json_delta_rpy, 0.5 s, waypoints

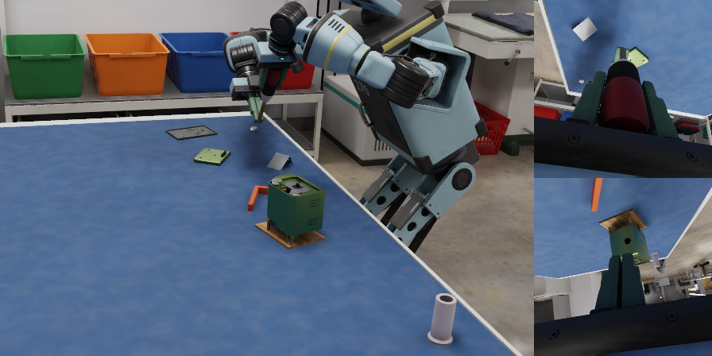R 519 147 200, 0 76 -65, -100 0 0, 2. L 518 231 322, 1 -51 -86, 100 0 1, 37. Base. Camera 1136 2005 807, -31 -88 -37, -95 31 5

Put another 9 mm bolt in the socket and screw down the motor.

{"right": {"position": {"x": -1.2, "y": -1.4, "z": -2.5}, "rotation": {"roll": 0.7, "pitch": -0.1, "yaw": 0.0}, "grip": 0.02}, "left": {"position": {"x": -1.0, "y": -2.2, "z": -2.1}, "rotation": {"roll": -0.2, "pitch": 0.3, "yaw": -0.3}, "grip": 0.00}}
